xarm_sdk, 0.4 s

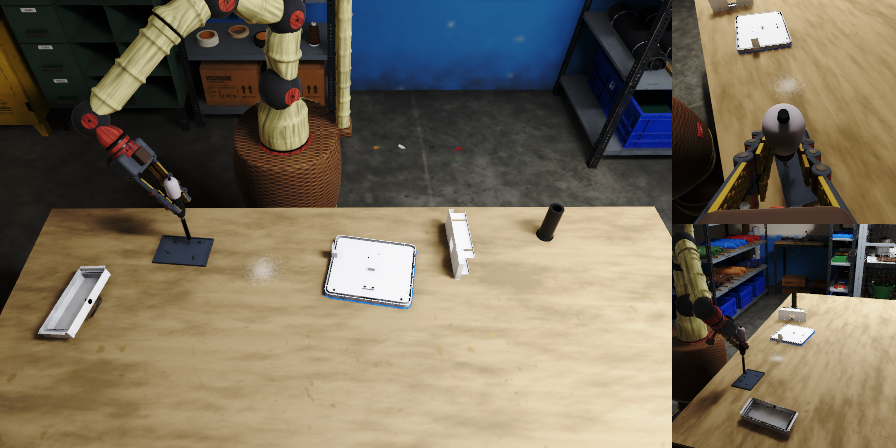R 447 -238 929, 21 59 -78, 95 -33 1, 29. Base. Camera 1373 171 1893, -66 0 -75, 0 100 0
arm.set_servo_cartesian([446.6, -238.5, 928.8, 179.0, -38.9, 71.5])
arm.set_gripper_position(185)
base.move(0.0, 0.0, 0.0)

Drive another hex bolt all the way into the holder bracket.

arm.set_servo_cartesian([445.9, -241.8, 920.3, 179.0, -38.9, 71.5])
arm.set_gripper_position(0)
